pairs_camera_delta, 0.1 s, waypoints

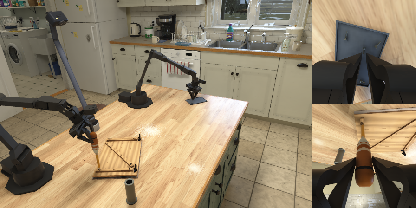R -285 158 1010, 54 76 36, 0 -43 90, 31. L 298 -48 1796, 5 90 43, -50 -35 79, 8. Camera 784, -5 -90 -44

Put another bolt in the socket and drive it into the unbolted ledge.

R: position x=-3 y=+4 z=-1 rotation rx=-0.2 ry=-0.5 rz=-0.7 grip=-4 | L: position x=-2 y=+8 z=+0 rotation rx=-0.2 ry=-2.8 rz=-0.9 grip=+1
